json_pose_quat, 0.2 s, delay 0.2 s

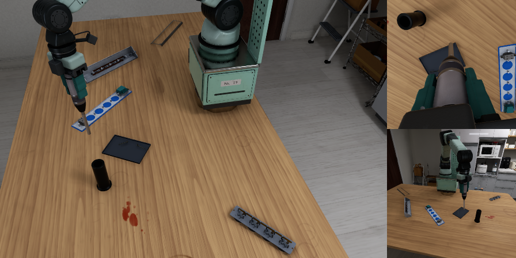R 509 228 286, -3 8 -100, 71 -70 -7, 36. Camera 345 1025 859, -17 -70 -70, -98 22 2
{"arm": {"position": [0.509, 0.228, 0.286], "rotation": [0.041, -0.922, -0.385, -0.001], "gripper": 0.036}}

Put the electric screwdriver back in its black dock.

{"arm": {"position": [0.492, 0.322, 0.290], "rotation": [0.011, -0.923, -0.384, 0.004], "gripper": 0.026}}
